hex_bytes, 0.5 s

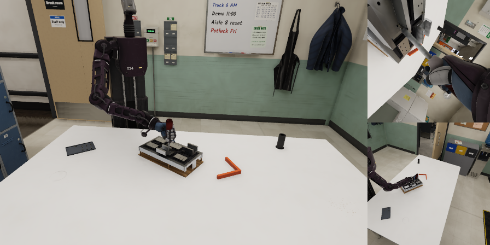R -39 500 909, 42 31 -85, 88 10 46, 0, tips 31 55 85, 17 29 61, 5 27 61, -7 23 58, -18 23 57. Base. Camera 671, 1 41 91, 100 -2 0

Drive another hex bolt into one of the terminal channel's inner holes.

8027E481F800800800FFF80080080080080080080080080080080080080C7FF7FE800800800
